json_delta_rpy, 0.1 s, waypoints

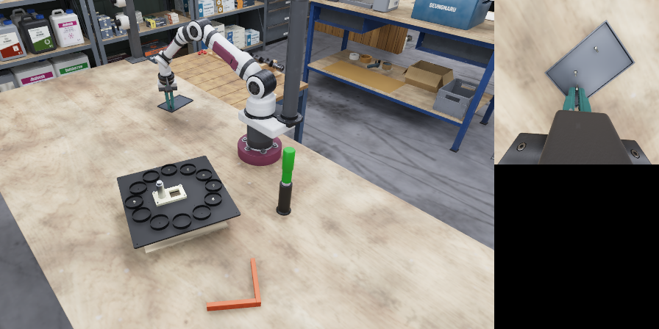R 64 -527 17, -9 -14 -99, -84 54 0, 6. Camera 798 796 810, -54 -58 -61, -74 67 1

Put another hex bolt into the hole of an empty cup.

{"arm": {"position": {"x": 4.5, "y": 4.8, "z": 9.3}, "rotation": {"roll": -0.3, "pitch": -0.3, "yaw": 0.1}, "grip": 0.04}}
